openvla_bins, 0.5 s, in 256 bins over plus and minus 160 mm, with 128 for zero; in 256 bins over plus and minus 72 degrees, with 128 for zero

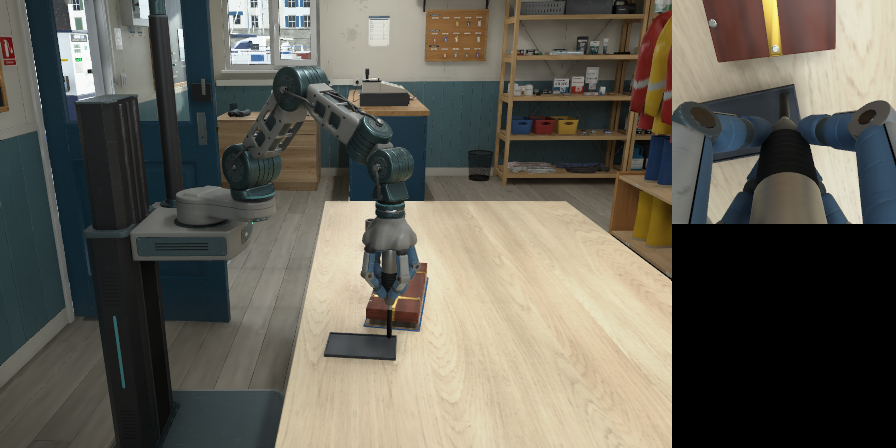R 111 137 1212, 1 97 24, 45 21 -87, 23, tips 0 -26 155, 28 0 156, 0 16 156, -15 0 156. Base. Camera 1374, -1 -95 -30

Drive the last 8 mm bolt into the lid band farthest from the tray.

127 125 131 128 127 127 13 128 128 128 128 128 128 128 128 128 128 128 128 128 128 128
